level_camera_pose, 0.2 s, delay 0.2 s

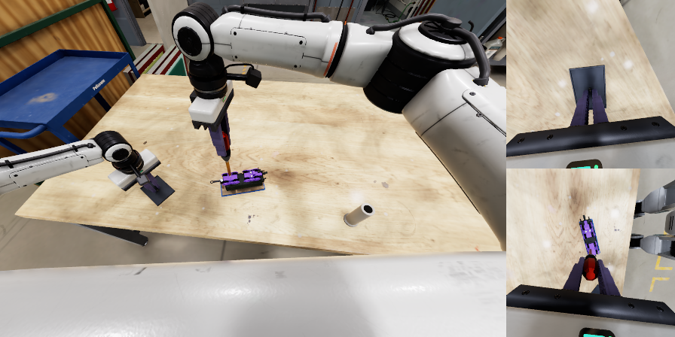R -82 357 314, 0 100 0, -22 0 -98, 30. L -376 572 299, -12 99 8, -58 0 -81, 9. Base. Head -2 56. Camera 589, 0 83 56, 100 0 0
R480589329500600500478500402030 L406643325488599508442500419009 B500500500 E500500

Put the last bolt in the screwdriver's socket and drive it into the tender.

R480589329500600500478500402020 L406643325488599508441500419000
